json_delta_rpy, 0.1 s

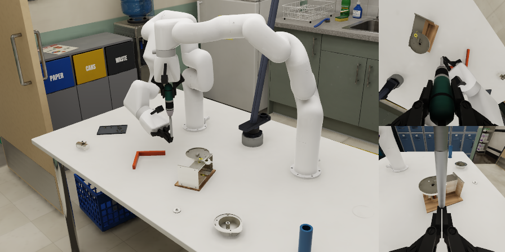R 404 -131 139, 0 93 -38, 100 0 0, 2. L 404 -105 350, 0 0 -100, 68 -73 0, 33. Camera 1446 1161 953, -61 -67 -42, -73 69 -5

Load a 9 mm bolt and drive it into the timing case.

{"right": {"grip": 0.00}, "left": {"rotation": {"roll": 0.1, "pitch": -0.1, "yaw": -3.7}, "grip": 0.00}}
